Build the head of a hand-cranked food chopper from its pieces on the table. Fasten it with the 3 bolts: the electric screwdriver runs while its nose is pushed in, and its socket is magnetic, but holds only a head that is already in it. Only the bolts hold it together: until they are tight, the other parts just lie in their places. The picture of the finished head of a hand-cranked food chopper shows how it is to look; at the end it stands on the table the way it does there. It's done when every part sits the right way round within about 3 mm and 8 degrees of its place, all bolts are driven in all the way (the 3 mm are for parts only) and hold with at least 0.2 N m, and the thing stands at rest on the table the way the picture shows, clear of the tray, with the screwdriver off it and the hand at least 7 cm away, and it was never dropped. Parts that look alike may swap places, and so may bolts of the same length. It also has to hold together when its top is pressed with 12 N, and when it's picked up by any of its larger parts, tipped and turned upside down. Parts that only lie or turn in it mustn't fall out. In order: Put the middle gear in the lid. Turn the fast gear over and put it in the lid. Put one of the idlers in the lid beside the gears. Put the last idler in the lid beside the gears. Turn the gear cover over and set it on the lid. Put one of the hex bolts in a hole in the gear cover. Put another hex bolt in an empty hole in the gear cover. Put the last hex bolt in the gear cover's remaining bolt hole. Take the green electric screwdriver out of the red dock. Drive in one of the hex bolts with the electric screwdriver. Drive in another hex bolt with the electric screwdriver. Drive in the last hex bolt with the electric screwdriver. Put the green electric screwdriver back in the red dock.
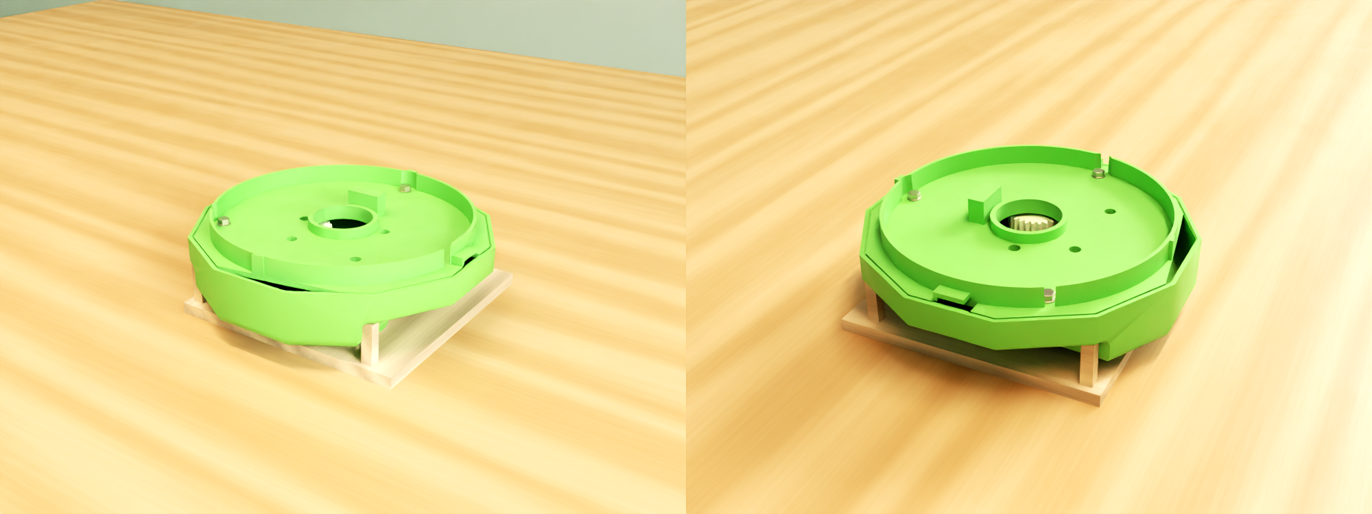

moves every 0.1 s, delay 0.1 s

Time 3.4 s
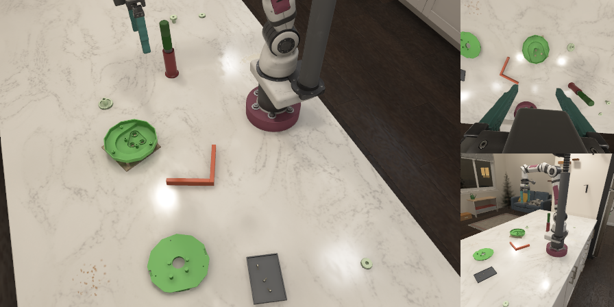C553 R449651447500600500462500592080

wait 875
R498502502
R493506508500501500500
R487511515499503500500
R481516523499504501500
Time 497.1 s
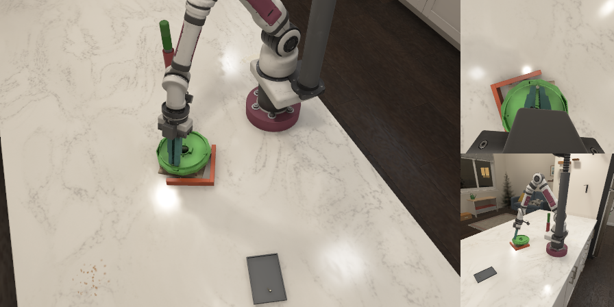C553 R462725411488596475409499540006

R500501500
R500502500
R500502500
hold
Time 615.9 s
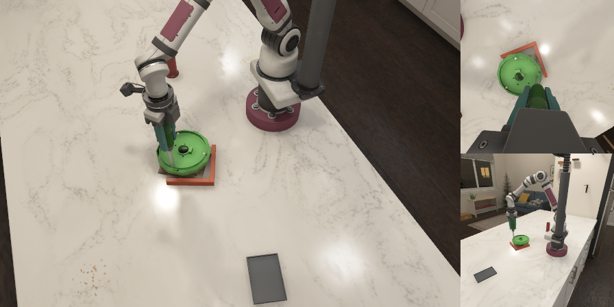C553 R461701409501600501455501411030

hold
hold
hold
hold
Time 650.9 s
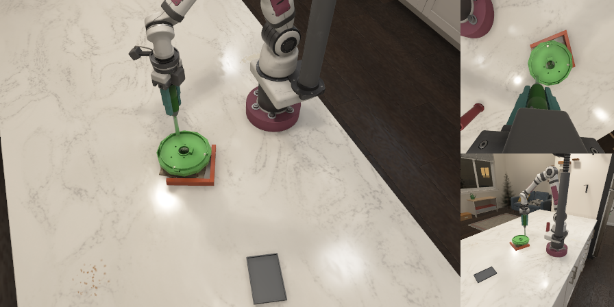C553 R463698437501600500454500411030

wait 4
R501501500
R501503500
R500504500
R500505500
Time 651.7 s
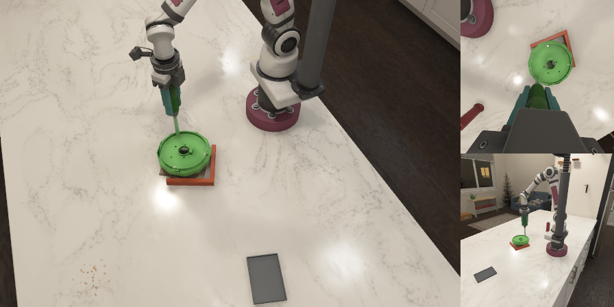C553 R463698437500600500454500411030

hold
hold
hold
R500503501
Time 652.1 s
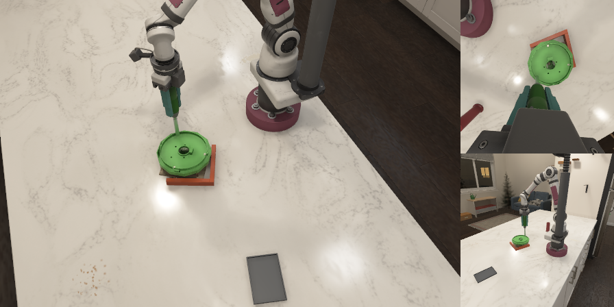C553 R463699437500600500454500411030

hold
R501503500
R501503500
hold
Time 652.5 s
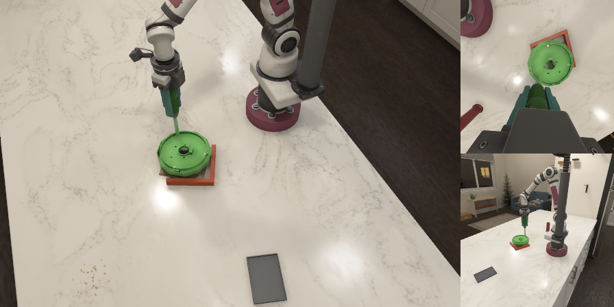C553 R463699437500600500454500411030

R500503500
R500504500
hold
hold
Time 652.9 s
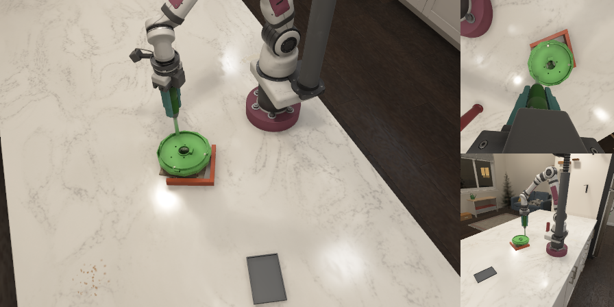C553 R463700437500600500454500411030

hold
hold
hold
hold
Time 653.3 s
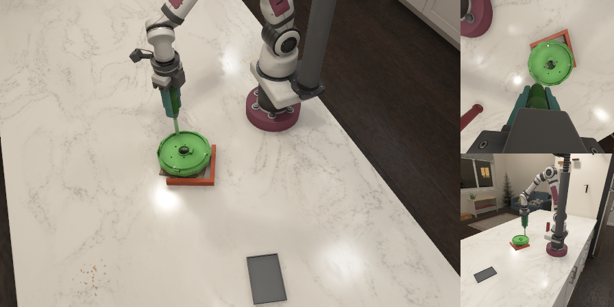C553 R463700437500600500454500411030

R500504500
hold
hold
hold
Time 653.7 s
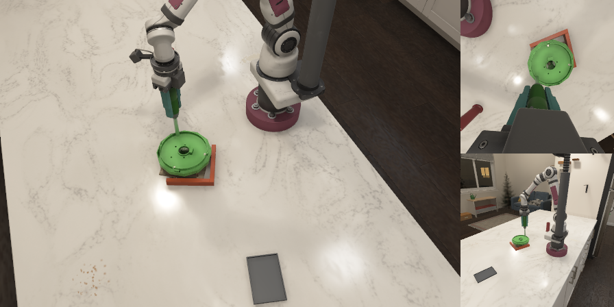C553 R463700437501600500454500411030

hold
hold
hold
hold
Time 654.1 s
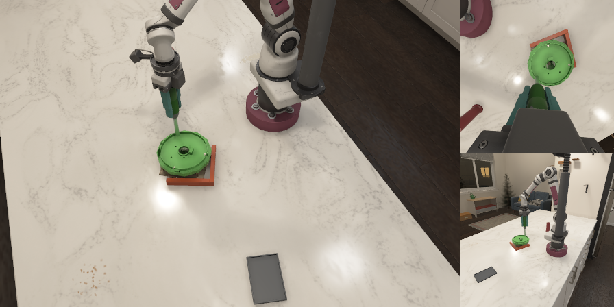C553 R463700437501600500454500411030

R501504500
hold
hold
R500503501
